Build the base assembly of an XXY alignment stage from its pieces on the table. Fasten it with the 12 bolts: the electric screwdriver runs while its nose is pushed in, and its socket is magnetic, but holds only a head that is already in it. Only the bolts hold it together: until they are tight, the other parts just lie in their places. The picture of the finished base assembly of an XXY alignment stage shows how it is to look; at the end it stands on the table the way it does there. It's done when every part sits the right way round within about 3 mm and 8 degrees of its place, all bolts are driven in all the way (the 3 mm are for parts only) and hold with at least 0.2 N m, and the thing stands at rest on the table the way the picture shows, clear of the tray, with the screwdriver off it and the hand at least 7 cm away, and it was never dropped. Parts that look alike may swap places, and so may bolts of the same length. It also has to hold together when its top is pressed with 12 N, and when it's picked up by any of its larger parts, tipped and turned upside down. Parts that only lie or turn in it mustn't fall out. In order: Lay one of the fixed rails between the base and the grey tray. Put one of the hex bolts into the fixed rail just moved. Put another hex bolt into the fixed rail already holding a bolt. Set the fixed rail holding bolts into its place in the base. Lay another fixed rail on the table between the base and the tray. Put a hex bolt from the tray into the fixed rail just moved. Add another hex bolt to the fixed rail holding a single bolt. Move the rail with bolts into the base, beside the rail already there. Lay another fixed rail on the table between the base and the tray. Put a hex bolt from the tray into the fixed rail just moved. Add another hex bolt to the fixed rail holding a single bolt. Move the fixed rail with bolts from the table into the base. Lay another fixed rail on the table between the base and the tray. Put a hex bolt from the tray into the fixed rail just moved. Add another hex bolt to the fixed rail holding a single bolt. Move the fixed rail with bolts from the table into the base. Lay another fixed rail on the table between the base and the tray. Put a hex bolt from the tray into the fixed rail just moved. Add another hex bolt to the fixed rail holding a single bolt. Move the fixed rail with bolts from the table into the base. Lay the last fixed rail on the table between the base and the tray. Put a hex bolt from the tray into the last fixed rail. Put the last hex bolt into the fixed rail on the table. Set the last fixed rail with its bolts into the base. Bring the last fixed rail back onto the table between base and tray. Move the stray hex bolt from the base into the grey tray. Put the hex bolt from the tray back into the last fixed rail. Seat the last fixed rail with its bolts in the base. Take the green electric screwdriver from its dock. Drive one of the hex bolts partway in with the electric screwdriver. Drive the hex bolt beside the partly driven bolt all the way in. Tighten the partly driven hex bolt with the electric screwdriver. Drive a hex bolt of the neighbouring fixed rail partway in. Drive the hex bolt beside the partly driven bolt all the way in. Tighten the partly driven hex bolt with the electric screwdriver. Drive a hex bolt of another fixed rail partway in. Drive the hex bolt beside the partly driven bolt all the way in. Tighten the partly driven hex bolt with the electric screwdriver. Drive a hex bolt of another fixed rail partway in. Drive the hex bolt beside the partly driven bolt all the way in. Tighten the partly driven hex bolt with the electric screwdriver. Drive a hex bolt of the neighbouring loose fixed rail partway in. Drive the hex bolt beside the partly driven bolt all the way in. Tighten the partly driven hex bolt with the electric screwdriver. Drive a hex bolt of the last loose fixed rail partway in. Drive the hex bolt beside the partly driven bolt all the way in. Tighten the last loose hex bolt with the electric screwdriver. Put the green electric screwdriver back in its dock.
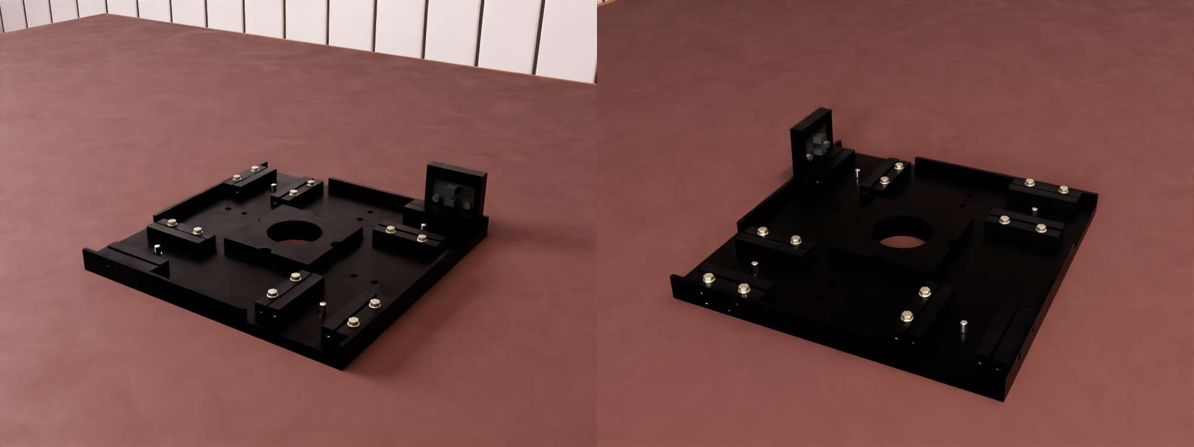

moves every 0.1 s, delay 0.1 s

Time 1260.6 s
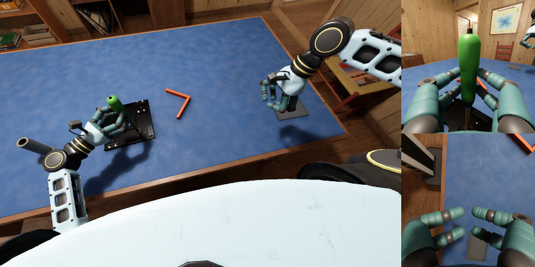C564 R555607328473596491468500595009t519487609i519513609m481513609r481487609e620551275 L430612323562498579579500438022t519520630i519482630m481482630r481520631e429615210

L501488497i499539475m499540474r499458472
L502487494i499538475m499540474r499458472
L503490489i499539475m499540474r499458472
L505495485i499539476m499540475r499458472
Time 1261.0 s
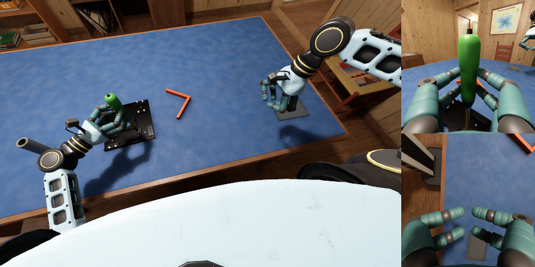C564 R555606328473596491468500595009t519487609i519513609m481513609r481487609e621551274 L431609321562499579579500438022t519520630i519482630m481482630r481520631e429615208

L505498484i499539476m499540475r499458472
L504500486i499539476m499540475r499458472
L502501490i499539475m499540474r499458472
Li499539475m499540474r499458472
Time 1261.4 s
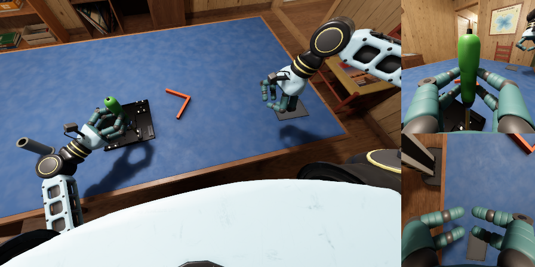C564 R555606328473596491468500595009t519487609i519513609m481513609r481487609e620551274 L433609317562499579579500438022t519520630i519482630m481482630r481520631e431614205

Li499539475m499540474r499458472
Li499539475m499540474r499458472
Li499539475m499540474r499458472
Li499539475m499540474r499458472
L500499499i499539475m499540474r499458472
Li499539475m499540474r499458472
Li499539475m499540474r499458472
Li499539475m499540474r499458472
Li499539475m499540474r499458472
Li499539475m499540474r499458472
Li499539475m499540474r499458472
Li499539475m499540474r499458472
Li499539475m499540474r499458472
Li499539475m499540474r499458472
Li499539475m499540474r499458472
Li499539475m499540474r499458472
L500500499i499539476m499540475r499458472
L500503499i499539476m499540475r499458472
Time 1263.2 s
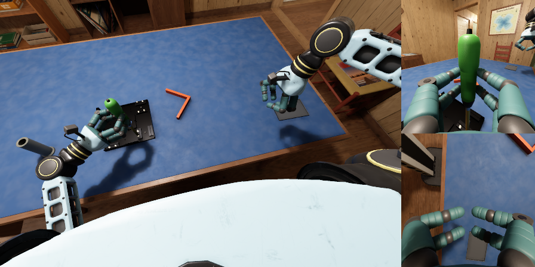C564 R555607328473596491468500595009t519487609i519513609m481513609r481487609e620551274 L433609317562499579579500438022t519520630i519482630m481482630r481520631e431614204

L500505499i499539476m499540475r499458472
L500507498i499539475m499540475r499458472
L500508498500499500500i499539475m499540475r499458472
L500508499i499539476m499540475r499458472
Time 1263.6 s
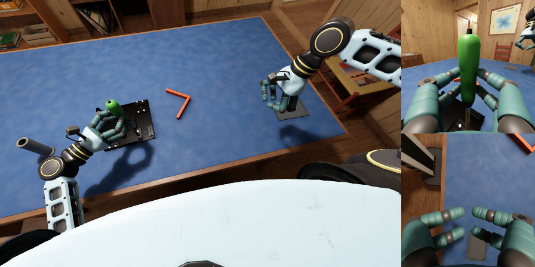C564 R555606328473596491468500595009t519487609i519513609m481513609r481487609e620551274 L433611316562498579579500438022t519520630i519482630m481481630r481520631e432614204

L499509499i499539476m499540475r499458472
Li499539475m499540474r499458472
L499504499i499539475m499540475r499458472
L499504500i499539475m499540475r499458472
